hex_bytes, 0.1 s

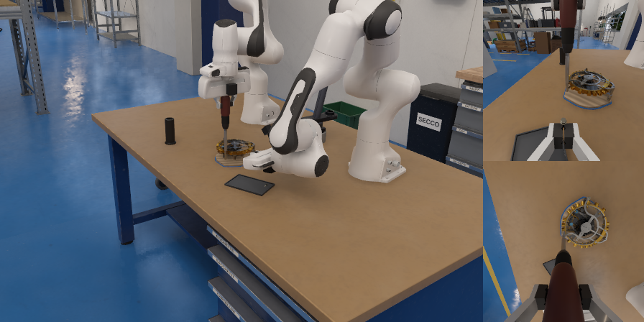R -49 470 1575, 0 100 0, 82 0 57, 35. L 61 610 1446, -68 18 71, 72 1 69, 2. Camera 713, 1 40 92, 100 -2 0

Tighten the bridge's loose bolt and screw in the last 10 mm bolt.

802804801800800800AEB800800800800800800F86
